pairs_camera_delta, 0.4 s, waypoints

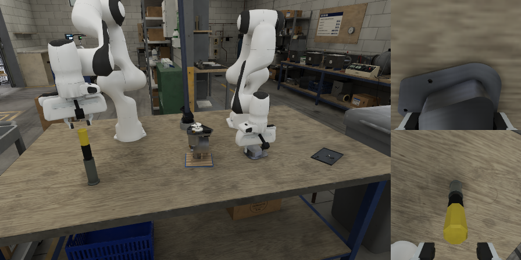R -425 -23 815, 1 91 40, -84 22 -49, 46. L 298 96 1113, 1 92 40, -97 10 -22, 71. Camera 1325, -1 -92 -40

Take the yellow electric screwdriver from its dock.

R: position x=+0 y=+0 z=+0 | L: position x=-19 y=-40 z=-32 rotation rx=+0.1 ry=+0.6 rz=+0.3 grip=-10
